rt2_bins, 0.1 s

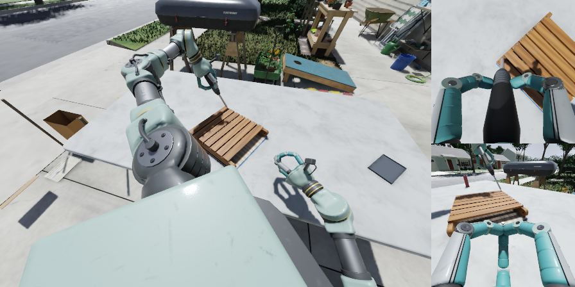R 421 280 870, 0 99 -14, 86 -7 -50, 0, tips 0 -7 133, 7 4 132, -6 4 133. L 330 737 957, 46 -17 -87, 11 -96 25, 27, tips 0 21 132, 19 -14 132, -17 -9 132. Base. Head 67 50. Camera 54 75 1357, 25 58 -77, 92 -40 0

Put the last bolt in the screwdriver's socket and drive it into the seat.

0 128 128 128 128 128 128 255 128 128 128 128 128 128 128 128 128 133 126 130 132 137 128 233 128 128 128 128 128 128 129 127 127 128 128 128 128 128
